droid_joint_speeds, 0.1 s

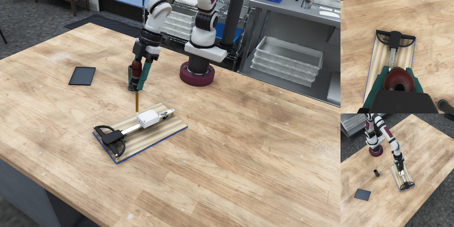R joints 1 20 104 -21 42 12, 461 -35 964, 34 -11 -93, -30 -95 0, 32. Camera 1030 378 1448, -68 -33 -66, -50 86 8

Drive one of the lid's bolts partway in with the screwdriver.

[-0.01, 0.02, 0.08, 0.00, -0.11, 0.07, 0.72]
